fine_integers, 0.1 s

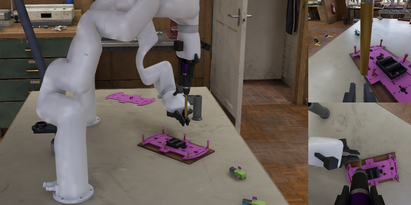R 477 95 286, -1 1 -100, 48 -88 -1, 31. L 473 127 71, 26 -89 -36, -96 -28 0, 12. Camera 208 -1636 709, 8 95 -30, 100 -8 0
47671,9485,28597,-30361,-7714,166,3132,47287,12698,7074,17196,-12925,11774,1201

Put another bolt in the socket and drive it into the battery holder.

45905,6634,29096,-29735,-9388,-390,1887,47120,13100,7074,17200,-12925,11776,1200
